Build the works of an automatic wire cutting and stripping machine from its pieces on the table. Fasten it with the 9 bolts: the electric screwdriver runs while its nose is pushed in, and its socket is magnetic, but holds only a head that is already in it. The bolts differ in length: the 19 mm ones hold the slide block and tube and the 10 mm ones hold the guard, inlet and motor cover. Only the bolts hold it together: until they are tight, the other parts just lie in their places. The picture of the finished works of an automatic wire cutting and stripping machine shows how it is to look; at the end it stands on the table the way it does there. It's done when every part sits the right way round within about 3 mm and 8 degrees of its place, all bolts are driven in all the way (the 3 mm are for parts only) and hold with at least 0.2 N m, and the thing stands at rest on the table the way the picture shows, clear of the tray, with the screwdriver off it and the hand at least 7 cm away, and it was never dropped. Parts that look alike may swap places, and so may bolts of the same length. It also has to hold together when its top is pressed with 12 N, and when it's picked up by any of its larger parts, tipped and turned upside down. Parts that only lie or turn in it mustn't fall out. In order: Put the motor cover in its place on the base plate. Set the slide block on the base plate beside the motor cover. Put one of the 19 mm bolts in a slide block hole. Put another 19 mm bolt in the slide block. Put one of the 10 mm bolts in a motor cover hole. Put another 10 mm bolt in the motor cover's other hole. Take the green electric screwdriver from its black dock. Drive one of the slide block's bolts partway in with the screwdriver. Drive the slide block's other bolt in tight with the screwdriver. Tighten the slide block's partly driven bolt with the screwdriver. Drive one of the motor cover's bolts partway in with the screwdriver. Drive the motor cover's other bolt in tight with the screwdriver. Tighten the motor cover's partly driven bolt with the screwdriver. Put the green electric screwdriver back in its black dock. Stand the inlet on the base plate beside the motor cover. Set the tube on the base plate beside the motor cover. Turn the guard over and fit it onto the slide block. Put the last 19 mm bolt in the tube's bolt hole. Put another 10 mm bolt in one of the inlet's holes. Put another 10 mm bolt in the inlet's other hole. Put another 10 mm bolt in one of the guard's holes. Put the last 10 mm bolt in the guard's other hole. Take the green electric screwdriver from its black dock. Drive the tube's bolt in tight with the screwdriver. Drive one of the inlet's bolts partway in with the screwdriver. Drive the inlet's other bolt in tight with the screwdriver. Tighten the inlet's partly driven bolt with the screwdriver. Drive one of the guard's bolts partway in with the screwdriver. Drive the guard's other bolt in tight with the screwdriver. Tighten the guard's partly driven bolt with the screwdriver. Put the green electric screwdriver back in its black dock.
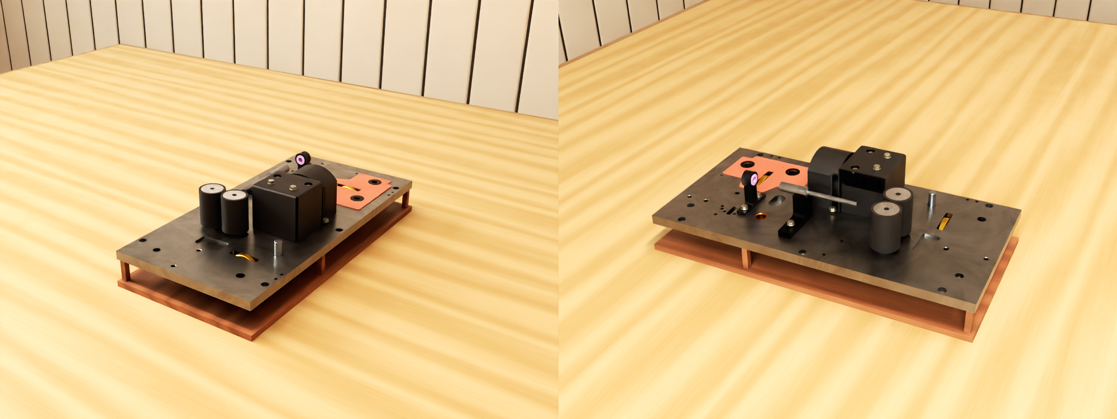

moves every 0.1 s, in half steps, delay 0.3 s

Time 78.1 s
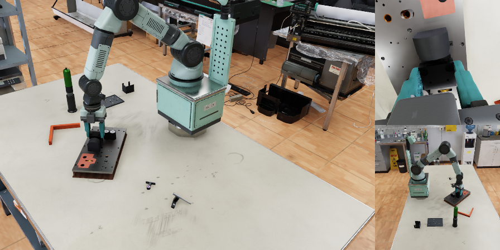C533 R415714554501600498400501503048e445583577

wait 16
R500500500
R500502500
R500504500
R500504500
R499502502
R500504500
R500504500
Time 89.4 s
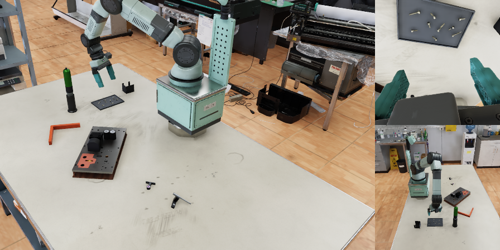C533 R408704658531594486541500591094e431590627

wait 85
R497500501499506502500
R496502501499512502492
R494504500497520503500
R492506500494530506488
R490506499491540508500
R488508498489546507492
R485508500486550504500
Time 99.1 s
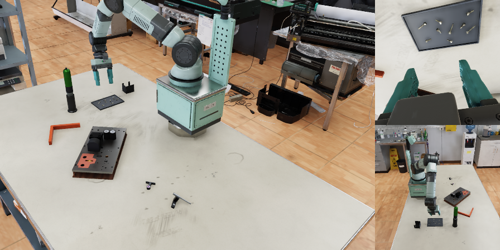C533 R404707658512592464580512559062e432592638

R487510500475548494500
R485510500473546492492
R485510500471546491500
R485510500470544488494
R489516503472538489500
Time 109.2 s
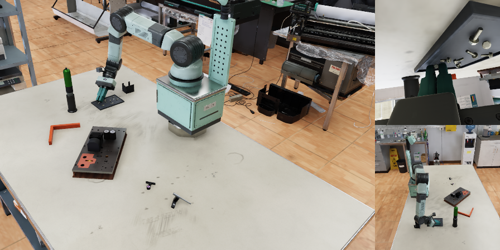C533 R394731656474564428594500466006e432622664

R499458489504496501500
R496450478508492500500
R492450458514486502500
R490458438520480502500
R490464419526476504500
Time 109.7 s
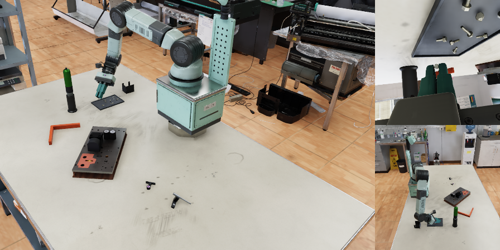C533 R394723655475566429595501468006e432616662

R491468409532472506500
R495472404533470508500
R498476405533468508500
R504476407533468508500
R509478406532468510500
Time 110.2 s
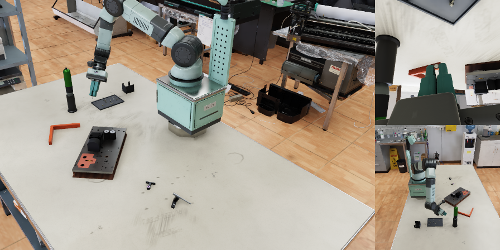C533 R392712636486580442599510489006e431597643

R510480407532468512500
R514480404534466513500
R518480403534464513500
R523482407533464515500
R529484408533466517500
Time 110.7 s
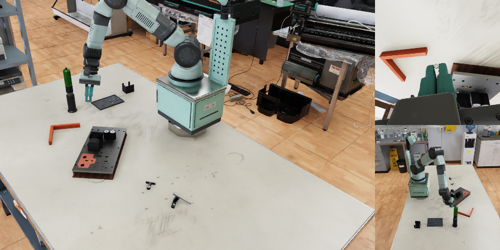C533 R393707610491593465596518523006e435582617

R532488412533466517500
R539490410532464518500
R543490411531462520500
R545494418529464520500
R548496421529464520500
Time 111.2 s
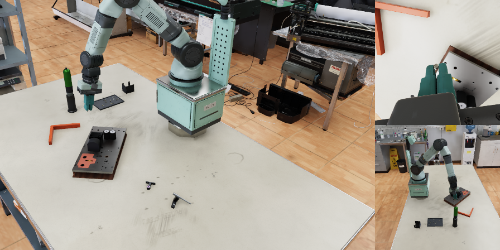C533 R401702585484598491579518559006e448574590

R553498424531464522500
R558498424530464524500
R556502429528466524500
R551508437524470522500
R540516447519474519500
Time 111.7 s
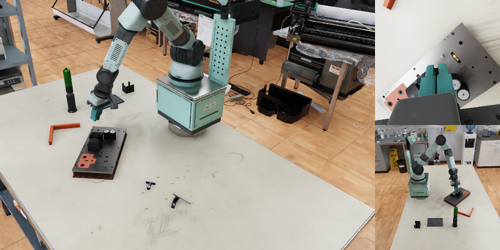C533 R413701564465593510552510585006e472575560

R523526465515480513500
R507530483508490507500
R497530495503496503500
R492524500
R493514502
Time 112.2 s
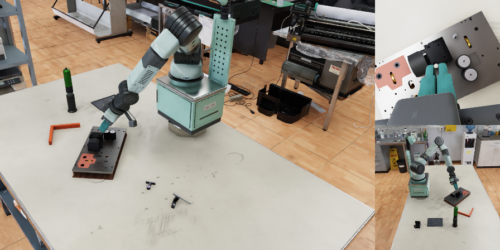C533 R423705551448584516530500595006e502589538

R497506501
hold
hold
hold
hold
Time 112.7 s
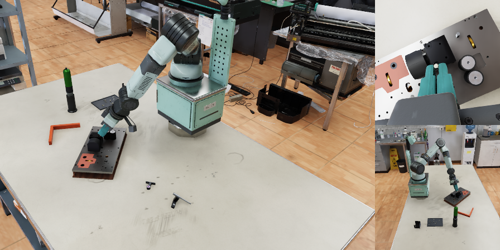C533 R422709551447583516529500596006e499593536

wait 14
R498502499
R498506499
R498508499
R497508501
R497506501
R498504499
R500504500
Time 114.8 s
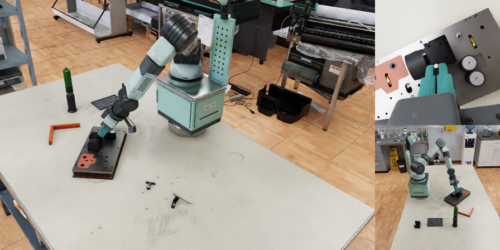C533 R421710551447583516529500596006e498594536

R500504500
R500506500
R500508500
hold
hold
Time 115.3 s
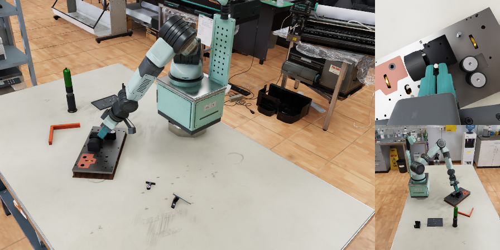C533 R421712551447583516529500596006e497595535

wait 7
R500502500500500500515
R500502500500500500506
hold
hold
hold
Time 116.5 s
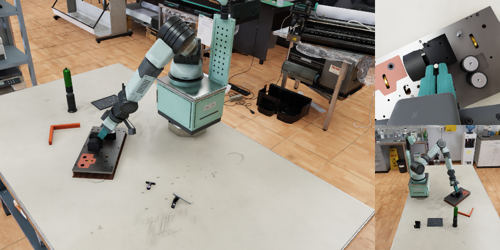C533 R421713551447583516529500596010e497595535

hold
hold
hold
hold
hold
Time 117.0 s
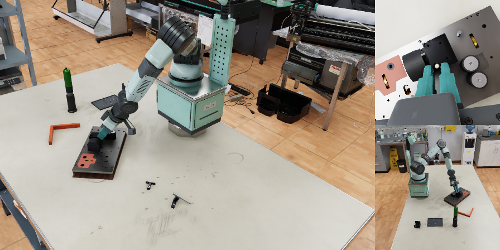C533 R421713551447583516529500596012e496595535

hold
hold
hold
hold
hold
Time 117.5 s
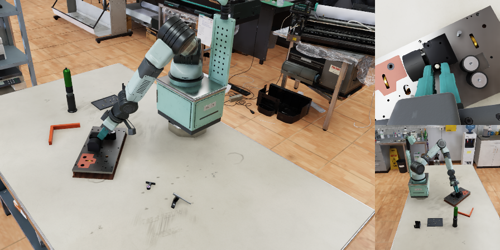C533 R421713551447583516529500596012e496595535

hold
hold
hold
hold
hold
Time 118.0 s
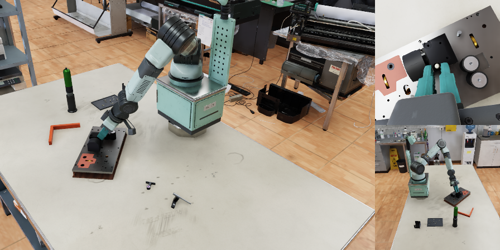C533 R421713551447583516529500596012e497595535

hold
hold
hold
hold
hold
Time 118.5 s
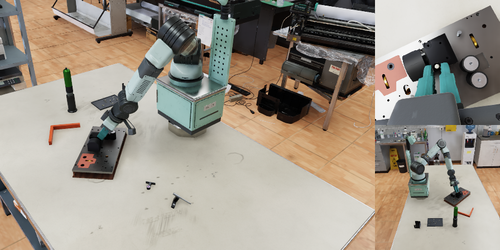C533 R421713551447583516529500596012e497595535

hold
hold
hold
hold
hold
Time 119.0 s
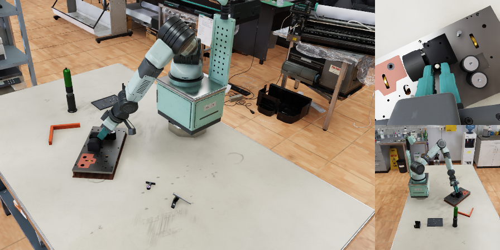C533 R421713551447583516529500596012e496595535

hold
hold
hold
hold
hold
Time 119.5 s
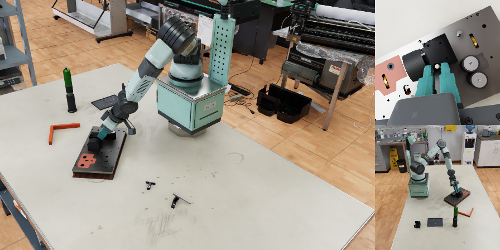C533 R421713551447583516529500596012e496595535

R503498499
R503496499
R504490499500500500504
R509480499
R513468498500498500503
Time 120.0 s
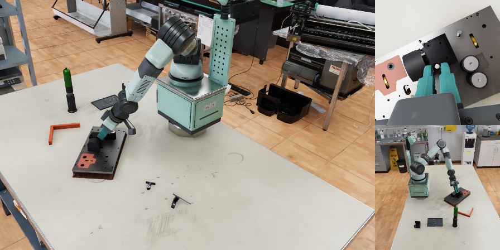C533 R421713551447583516529500596012e497595535

R511460504504496499500
R505458512511492499500
R489462528518484497500
R474470544525476493503
R459480563534470492500
